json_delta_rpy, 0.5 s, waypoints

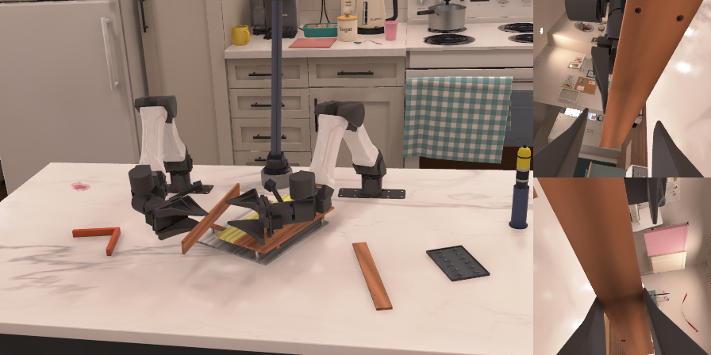R 545 -74 894, 52 85 -11, 7 8 99, 34. L 505 -17 898, 35 -94 -1, -4 -1 -100, 56. Camera 2036 417 1634, -90 -20 -38, -19 98 -6

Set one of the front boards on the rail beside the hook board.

{"right": {"position": {"x": -3.9, "y": 4.6, "z": 0.9}, "rotation": {"roll": 0.5, "pitch": 0.0, "yaw": 0.9}, "grip": 0.39}, "left": {"position": {"x": -3.8, "y": 0.1, "z": -2.8}, "rotation": {"roll": -0.5, "pitch": 0.4, "yaw": -0.9}, "grip": 0.75}}
